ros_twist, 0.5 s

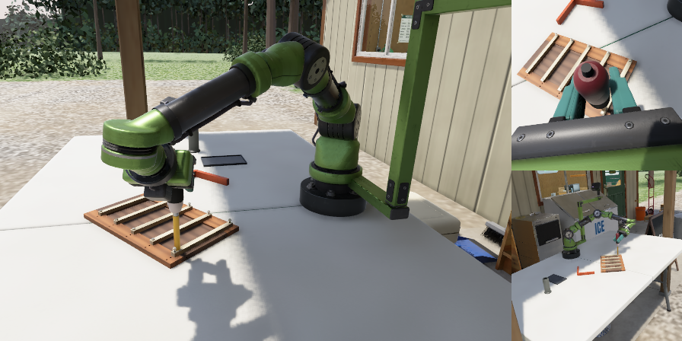R 392 182 152, -23 -81 -55, -96 28 0, 35. Camera 393 787 382, -22 -92 -33, -97 22 2

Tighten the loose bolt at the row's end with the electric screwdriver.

twist: {linear: {x: 0.000, y: 0.000, z: 0.000}, angular: {x: 0.00, y: 0.00, z: 0.00}}
gripper: {position: 0.025}
